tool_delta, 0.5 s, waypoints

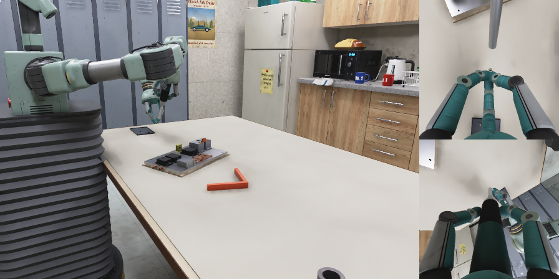R -186 178 1344, -25 80 54, -72 -53 44, 24, tips 0 -23 146, 23 14 146, -9 4 146. L -252 317 1447, 23 89 -40, -50 -25 -83, 0, tips 0 5 146, 5 -1 146, -5 -4 146. Base. Camera 421, 0 27 96, 100 -1 0

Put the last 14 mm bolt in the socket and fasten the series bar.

R501506502498500501485t501529483i462475468m532485472 L507506503499502498526t500479486i474513479m526515479 B500500500
